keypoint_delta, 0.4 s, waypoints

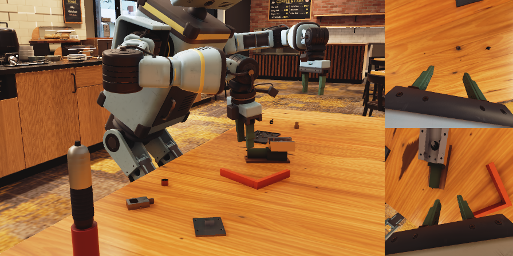R 149 291 1037, 10 98 17, 39 12 -91, 40. L 474 216 1492, 0 100 0, -52 0 85, 70. Base. Camera 369, 0 24 97, 100 1 0

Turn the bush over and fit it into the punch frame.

R386528426500489525538488552 L500500500
